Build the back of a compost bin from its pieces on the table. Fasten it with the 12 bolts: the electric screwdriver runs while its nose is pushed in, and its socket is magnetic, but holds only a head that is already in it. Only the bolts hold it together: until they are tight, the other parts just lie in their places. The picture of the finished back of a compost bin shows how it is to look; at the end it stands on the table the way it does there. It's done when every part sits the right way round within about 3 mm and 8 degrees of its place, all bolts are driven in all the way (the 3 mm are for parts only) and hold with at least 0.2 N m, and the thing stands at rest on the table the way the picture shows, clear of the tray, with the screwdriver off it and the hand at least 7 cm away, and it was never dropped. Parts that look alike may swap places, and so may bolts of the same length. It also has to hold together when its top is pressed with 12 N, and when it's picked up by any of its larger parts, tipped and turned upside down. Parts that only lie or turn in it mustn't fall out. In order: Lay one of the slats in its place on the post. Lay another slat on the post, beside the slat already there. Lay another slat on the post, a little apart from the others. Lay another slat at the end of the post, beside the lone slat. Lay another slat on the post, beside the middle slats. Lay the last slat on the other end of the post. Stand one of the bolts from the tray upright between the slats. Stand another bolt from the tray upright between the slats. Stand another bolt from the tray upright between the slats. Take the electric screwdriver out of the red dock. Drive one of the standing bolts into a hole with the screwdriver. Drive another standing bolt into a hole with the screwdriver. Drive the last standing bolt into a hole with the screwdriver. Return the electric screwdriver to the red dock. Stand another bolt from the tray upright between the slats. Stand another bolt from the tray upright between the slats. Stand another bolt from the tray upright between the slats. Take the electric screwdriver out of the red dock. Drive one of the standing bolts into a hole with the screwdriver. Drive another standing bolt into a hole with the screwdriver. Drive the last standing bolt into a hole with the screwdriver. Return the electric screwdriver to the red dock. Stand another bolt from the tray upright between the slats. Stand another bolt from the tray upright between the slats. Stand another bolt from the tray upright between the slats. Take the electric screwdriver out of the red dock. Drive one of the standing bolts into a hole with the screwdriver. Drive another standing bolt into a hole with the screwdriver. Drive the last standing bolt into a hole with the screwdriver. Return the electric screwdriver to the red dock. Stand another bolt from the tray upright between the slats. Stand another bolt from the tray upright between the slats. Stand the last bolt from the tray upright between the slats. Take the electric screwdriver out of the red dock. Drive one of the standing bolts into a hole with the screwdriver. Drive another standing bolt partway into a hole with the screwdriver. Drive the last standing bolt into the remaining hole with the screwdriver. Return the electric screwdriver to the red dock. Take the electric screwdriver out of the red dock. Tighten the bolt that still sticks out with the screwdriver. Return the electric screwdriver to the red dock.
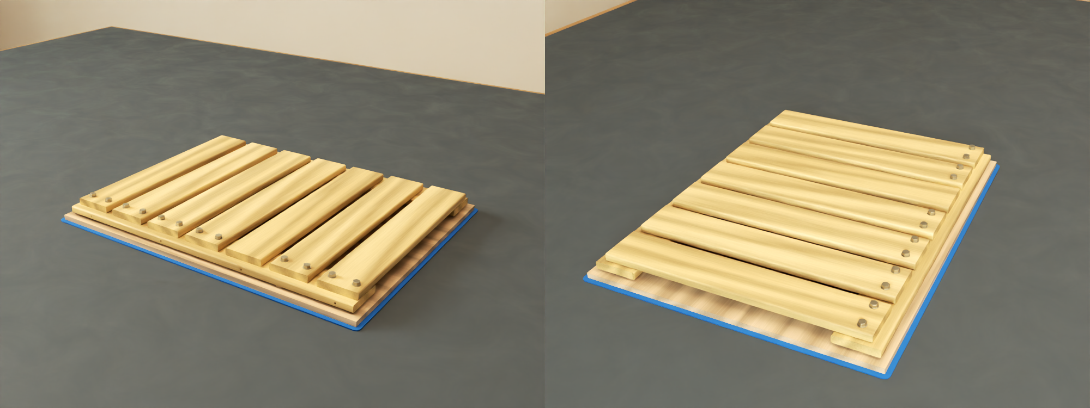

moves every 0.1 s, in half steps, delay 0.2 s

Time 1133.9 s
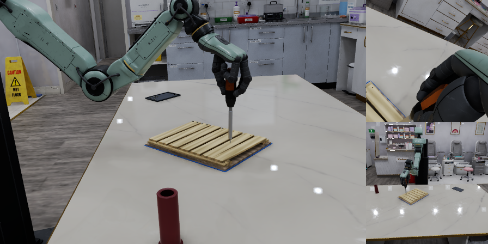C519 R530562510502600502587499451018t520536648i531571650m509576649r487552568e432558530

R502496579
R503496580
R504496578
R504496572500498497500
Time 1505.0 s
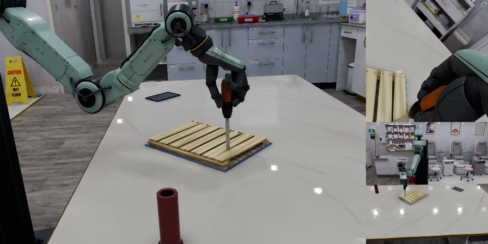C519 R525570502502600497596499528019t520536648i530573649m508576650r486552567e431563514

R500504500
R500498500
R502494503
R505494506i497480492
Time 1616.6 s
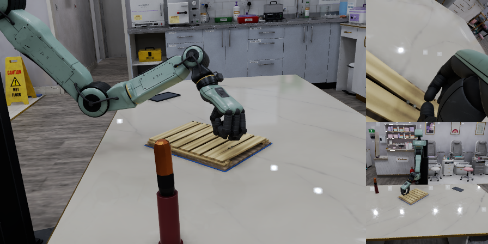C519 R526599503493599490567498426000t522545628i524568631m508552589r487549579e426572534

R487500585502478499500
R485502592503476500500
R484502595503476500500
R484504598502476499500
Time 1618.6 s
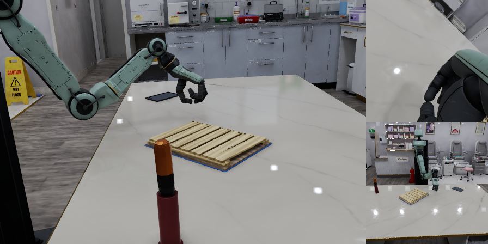C519 R500598603503600495600498506000t522545628i524568631m508552589r487549579e403583563

R457496588504476502500
R455500587503476500500
R454504585503476500500
R453506584504476502500
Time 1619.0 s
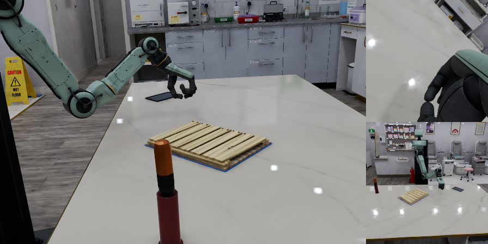C519 R490598623503600497597498524000t522545628i524568631m508552589r487549579e400583569

R453506581504476502500
R451510580503476500500
R446514581503476500500
R443516581504476502500
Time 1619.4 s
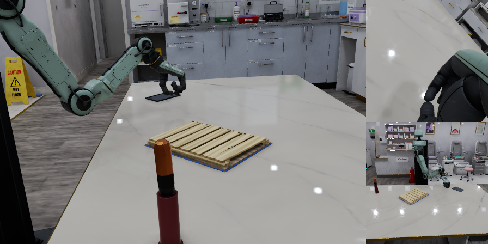C519 R480599642503600499591498542000t522545628i524568631m508552589r487549579e397582574

R444516578502476503500
R445518577501476502500
R445518577503476500500
R448516570504478502500
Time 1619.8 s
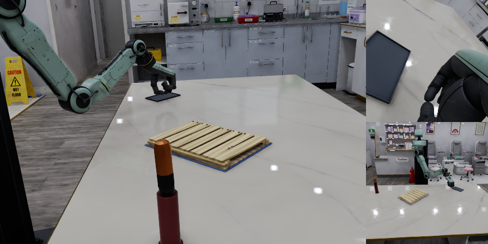C519 R467603660502600500582498558000t522545628i524568631m508552589r487549579e394581579

R455514557504482502500
R472516536503488500500
R486516518503494500500
R495512506
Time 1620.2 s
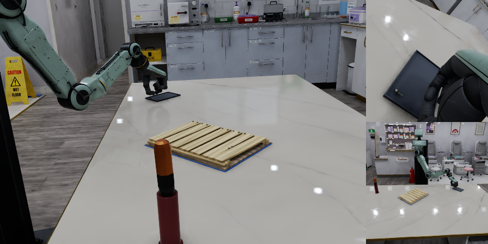C519 R457607674501600502572498570000t522545628i524568631m508552589r487549579e392580583

hold
hold
hold
hold
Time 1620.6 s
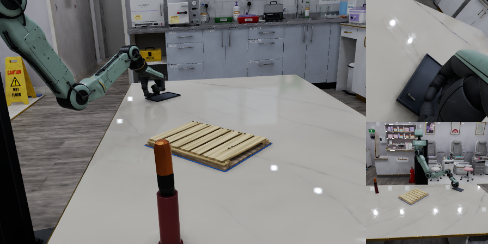C519 R455609676501600503571497571000t522545628i524568631m508552589r487549579e391581582

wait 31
R498500501
R493502510500498500500
R486504518
R483506521
R483506521500498500500
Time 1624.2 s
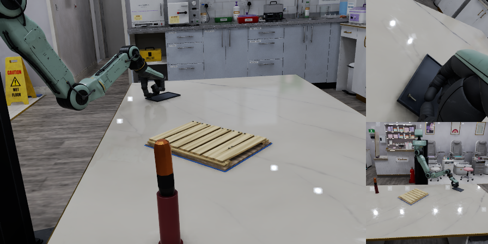C519 R454609677501600503570497571000t522545628i524568631m508552589r487549579e391580583

R487504515
R490504510500500500500
R495506506500504500500
R500504503500510500500
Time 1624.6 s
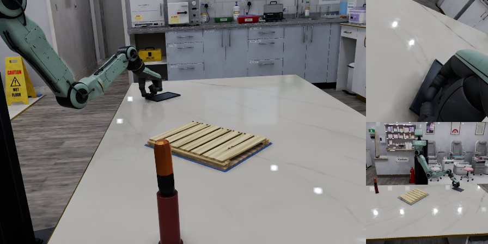C519 R451610681501600502570498572000t522545628i524568631m508552589r487549579e390580585

R503502500500512500500
R504502502500512500500
R504502502500514500500
R501502502500514500500
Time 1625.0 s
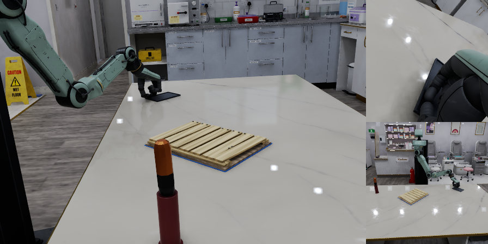C519 R451611682501600502575498567000t522545628i524568631m508552589r487549579e389579586

R501502502500514500500
R503500500500512500500
R503500498500512500500t500500501
R503500498500514500500
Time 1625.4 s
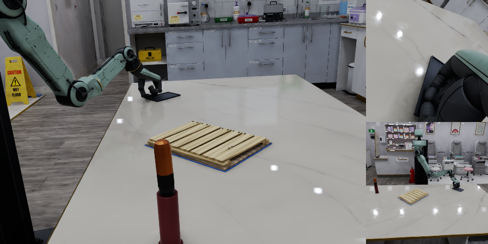C519 R452612682501600502581498558000t522545628i524568631m508552589r487549579e389579587

R503500498500514500500
R503500498499512498500
R503500498499512498500
R502500499500512500500
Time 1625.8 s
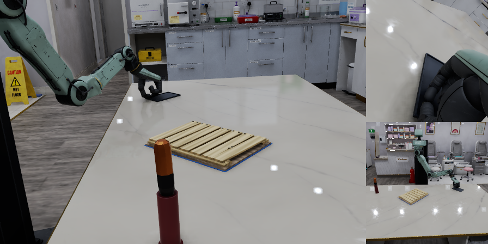C519 R453612682501600502587498549000t522545629i524568631m508552589r487549579e388578589

hold
R502500499
hold
hold
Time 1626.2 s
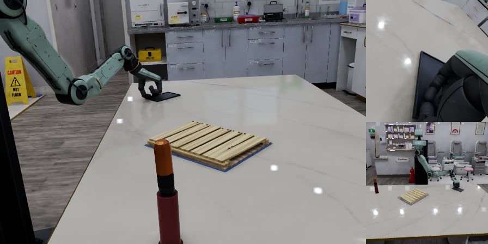C519 R453612682501600502590498544000t522545629i524568631m508552589r487549579e388578589

hold
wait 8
R500504500e501508502
R500506500t500500499
hold
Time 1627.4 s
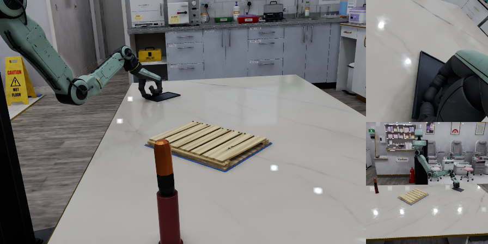C519 R453612682501600502590498544000t522545629i524568631m508552589r487549579e388578590

Rt500499500
hold
Rt500499501
hold
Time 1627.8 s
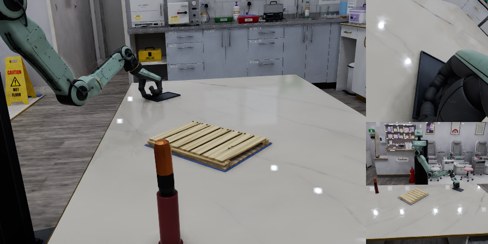C519 R453612682501600502590498544000t522545628i525568631m508552589r487549579e388579590

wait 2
Rt500501501i500498500
Rt500504501i501495500
hold
Rt500504500
R502502499t500500499i500499499
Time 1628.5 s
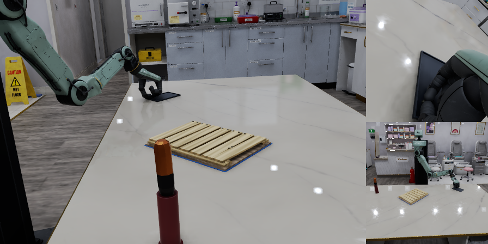C519 R453612682501600502590498544000t522548629i525565631m508552589r487549579e388579590

R502500499t500502498i500497498m500500497r500500497
R500496500m500499496
R500488500r500500496
R500486500m500500496r500500497
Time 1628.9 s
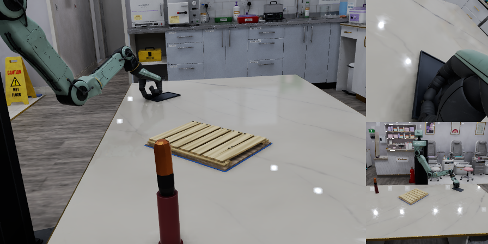C519 R453612682501600502590498544000t522548628i525564630m508552587r487549577e389579590

R500490500m500500496r500500497
R500494500r500501497
Rm500501497
R500498500r500501498
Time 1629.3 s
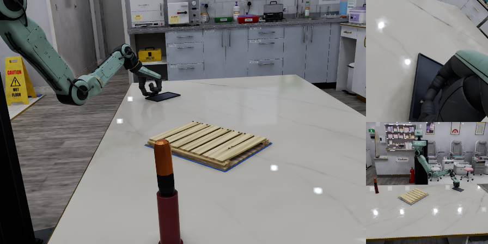C519 R453609682501600502590498544000t522548628i525563630m508551582r487549573e389578590

hold
hold
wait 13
R502488499
R503476498
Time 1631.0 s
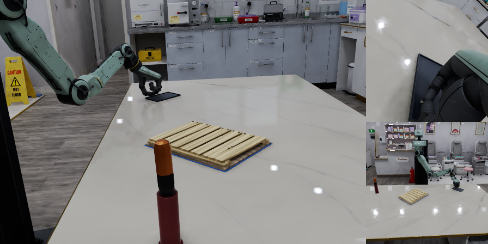C519 R453609682501600502590498544000t522548628i525563630m508553580r487550571e389578590

R518472484503504500500
R537476467503510500500
R555480450504514502500
R570484440505516504500
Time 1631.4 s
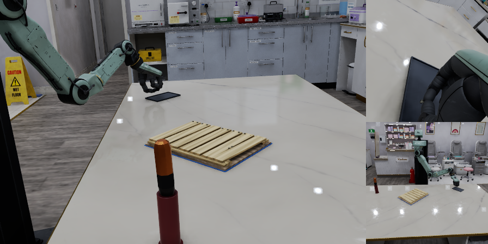C519 R458604678501600504591497541000t522548628i525563630m508553580r487550571e391578590

R575488433507518502500
R574490429507518502500
R573490427506518501500
R571490428506518501500
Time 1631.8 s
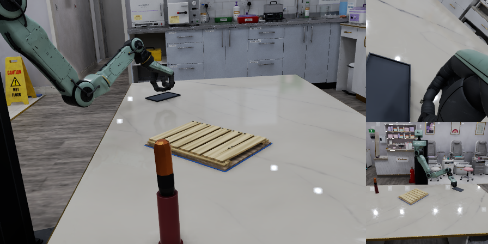C519 R474601664500600509596498528000t522548628i525563630m508553580r487550571e397579584

R571492428506518501500
R570494427506518501500
R563496422506520501500
R557498416507520500500
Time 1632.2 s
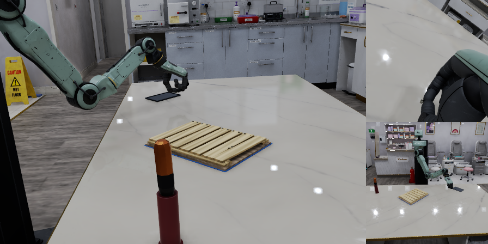C519 R490599648500599513599498514000t522548628i525563630m508553580r487550571e403579577

R556498415507518500500
R557498414507518500500
R556500412504518499500
R556500412504518499500
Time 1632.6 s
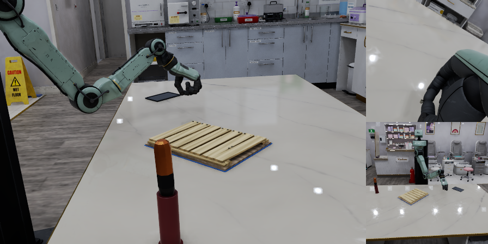C519 R503598629502598519600498500000t522548628i525563630m508553580r487550571e407580570

R552500413507518500500
R546500412507518500500
R539502410506520498500t501502499
R534500409506520498500
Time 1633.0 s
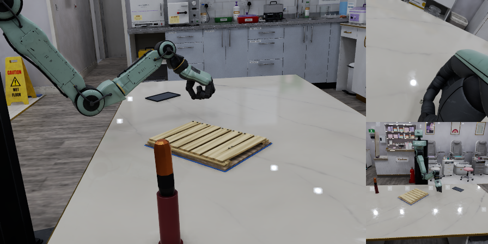C519 R515598609505597524599498486000t522548628i525563630m508553580r487550571e410581562

R531500406506518498500
R530498404505518496500
R526498402505518496500
R523500402506518498500
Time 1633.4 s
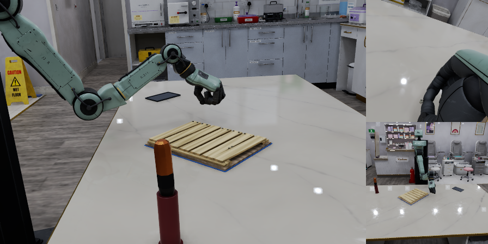C519 R522598588510596527596498472000t522548628i525563630m508553580r487550571e411582554

R522502403506518498500i500499500
R519502403506520498500
R516502402505520496500
R516502402505518496500
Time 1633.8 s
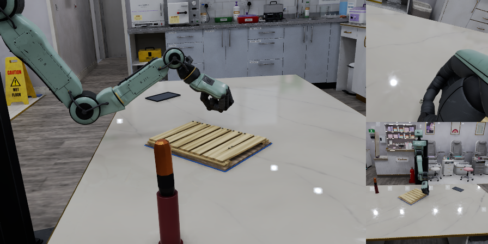C519 R527598567516594531591498458000t522548628i525563630m508553580r487550571e411583546

R514500399505518496500
R508500398506518495500
R500502397506518495500
R496504395505520496500
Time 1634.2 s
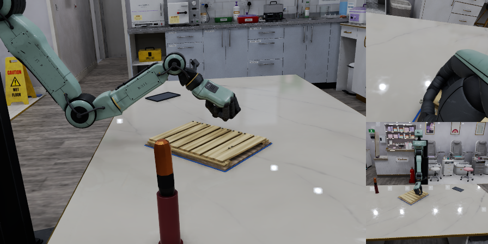C519 R531598544523592533584498446000t522548628i525563630m508553580r487550571e411583539

R495506398505520496500
R493508402505518496500
R492510403504518495500
R491508406504516495500t500503499
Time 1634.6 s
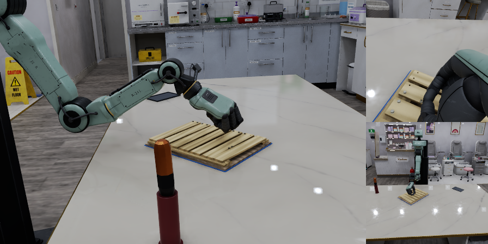C519 R530599521530589533575499434000t522548628i525563630m508553580r487550571e408584531

R493504425503514498500
R495502451502510499500
R499502476
R500500493
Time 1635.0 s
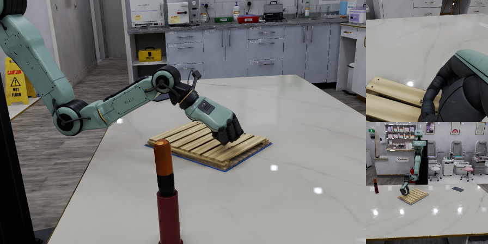C519 R528601505536588532568499427000t522548628i525563630m508553580r487550571e407585527

hold
hold
R500500500
hold
hold
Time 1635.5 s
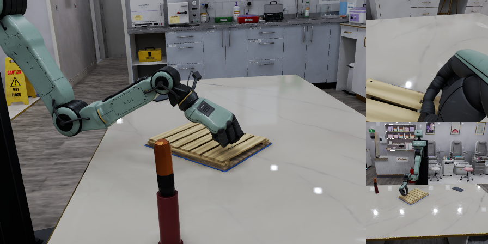C519 R528601503536588532568499427000t522549628i525563630m508553580r487550571e407585526

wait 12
R505506506
R514512515
R517516519
R520518520
R515518516
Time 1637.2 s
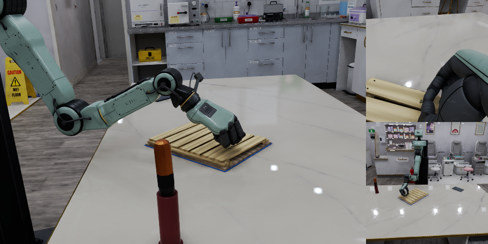C519 R531603506536588532568499427000t522549628i525563630m508553580r487550571e408584527

R509512508
R502508503
hold
hold
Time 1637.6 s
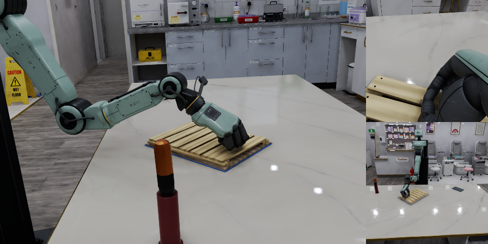C519 R533606508536588532568499427000t522549628i525563630m508553580r487550571e409584528

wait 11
Rt501503498
hold
hold
hold
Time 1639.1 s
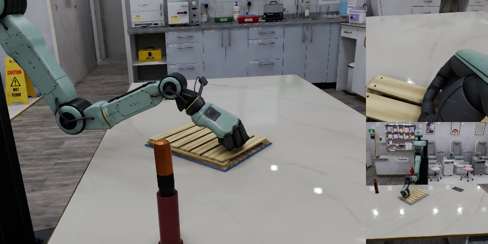C519 R533606508536588532568499427000t522549628i525563630m508553580r487550571e409584528

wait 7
Ri500499500
Rt500501499
Rt500499500i500501500
hold
Rt500499500i500502500
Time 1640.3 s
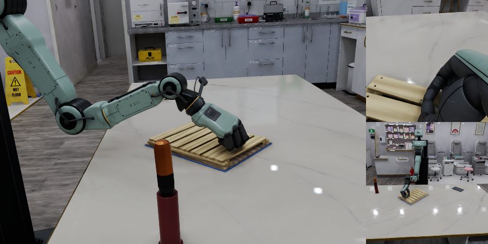C519 R533606508536588532568499427000t522548628i525563630m508553580r487550571e409584528

Rt500497500i499504500m500500503r500499502
Rr500499505
Rr500499506
Ri500501500m500500503r500500505
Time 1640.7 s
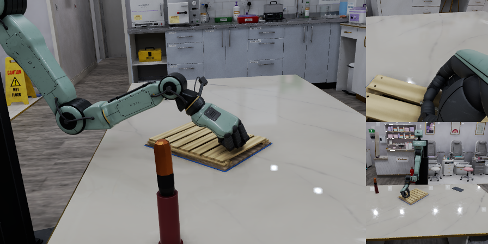C519 R533606508536588532568499427000t522546628i525566630m508553582r487549572e409584528

Rr500500504
Rm499500503
R497494500m499500503
R496486498
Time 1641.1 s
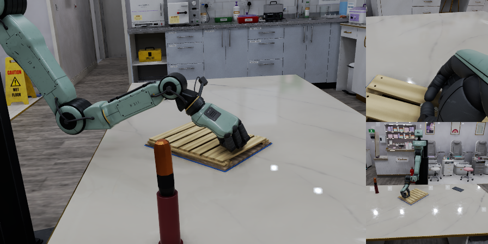C519 R533606508536588532568499427000t522545628i525568630m508552585r487549579e409584528

R489482488m500500503
R480482480
R477486477
R481490482
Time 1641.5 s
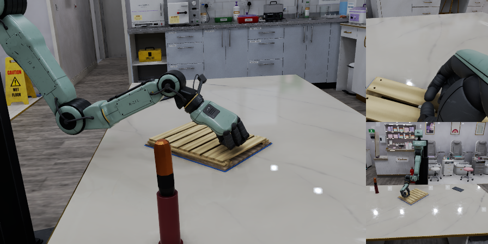C519 R531603507536588531568498427000t522545628i525568630m508552589r487549580e408584527

R490496490
hold
R500500500
hold
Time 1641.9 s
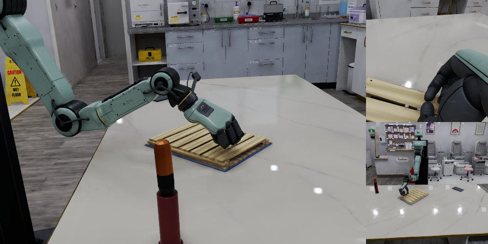C519 R528601503536588532568498427000t522545628i525568630m508552589r487549580e406585526

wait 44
R500498500
R499484498
R499468498
R500464500
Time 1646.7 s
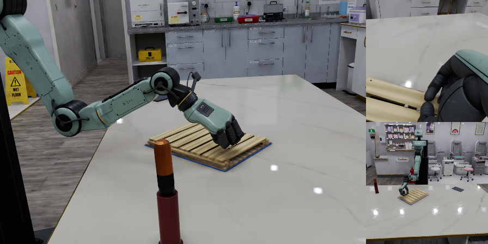C519 R528600503536588532568499427000t522545628i525568630m508552589r487549580e407585526

R503468500
R503480500
hold
hold
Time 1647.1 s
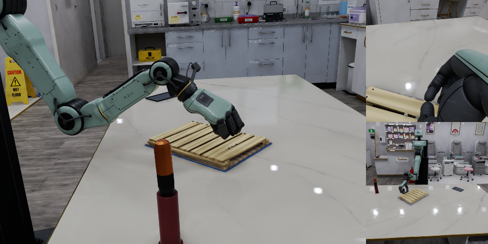C519 R528593503536588532568498427000t522545628i525568630m508552589r487549580e409583526

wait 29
Ri500501501
Rt500495506i499505506m500500505
Rt500482517i498523518m499506527
Rt501461520i501542519m498533551
Rt500454514i503548511m499560552
Rt498461503i506530502m501564532
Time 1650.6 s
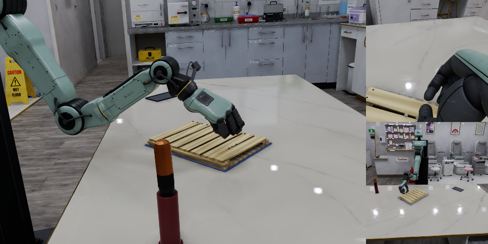C519 R528593503536588532568499427015t522534640i523583644m508554607r487549580e409583526

Rt497478498i506513499m503540509
Ri504505499m502520500
hold
hold
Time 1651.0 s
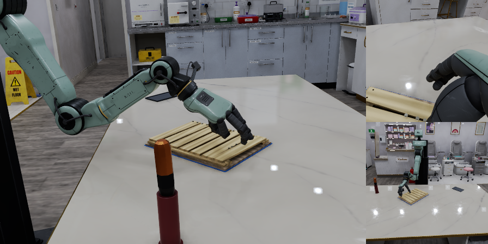C519 R528593503536588532568499427114t520488648i529622650m508620650r487549580e409583526

hold
hold
R498498497t500506501i500495501m500498500
R492490483498504501500t500507501i500492501m500495500
R486478468498506504500t500508501i500491501m500493500
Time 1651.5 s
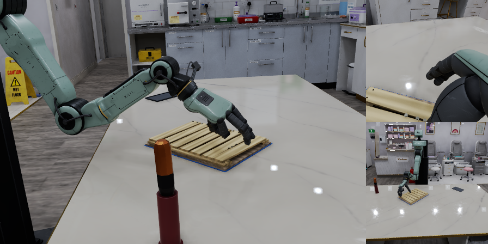C519 R528593503536588532568499427115t520487648i530625649m508626650r487549580e409583525

R481464452495508506500t500508500i500492500m500491500
R477454437493510508500t500509500i501491500m500490500
R474452429493510510500t500511500i501490500m500489500
R473454428493510510500t500511500i500490500m500489500
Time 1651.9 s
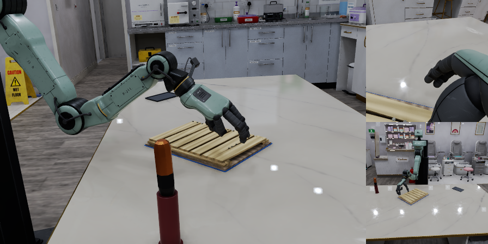C519 R524587495535590527564498423098t520498649i530613650m508617650r487549580e412581522

R470456425493512510500t500511500i500489500m500489500
R471458422493512510500t500511500i500489500m500489500
R469460420494512512500t500509500i500496500m500489500
R469462420494512512500t500503500i500496500m500495500
